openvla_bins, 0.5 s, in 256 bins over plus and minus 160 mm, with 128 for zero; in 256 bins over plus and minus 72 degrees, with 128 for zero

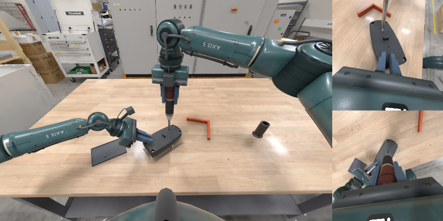R 13 -39 449, 0 77 64, 99 11 -13, 34. L -74 120 521, 77 41 50, 17 62 -76, 12. Base. Head 0 39. Camera 1272, 0 -78 -63

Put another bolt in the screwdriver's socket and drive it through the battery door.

127 136 131 128 128 128 0 128 128 128 128 128 128 27 128 128 128 128 128
